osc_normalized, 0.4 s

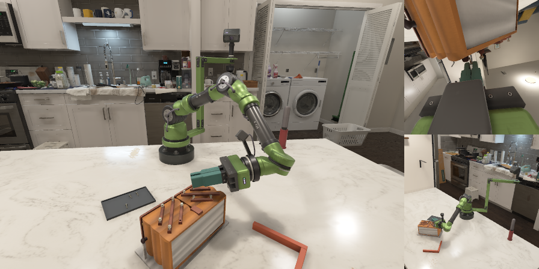R 361 -280 152, -68 -72 -15, 72 -69 3, 6. Camera 634 -599 417, -59 74 -33, 78 62 0

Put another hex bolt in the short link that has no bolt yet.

[-0.003, -0.002, -0.008, -0.004, 0.003, 0.004, 1.00]
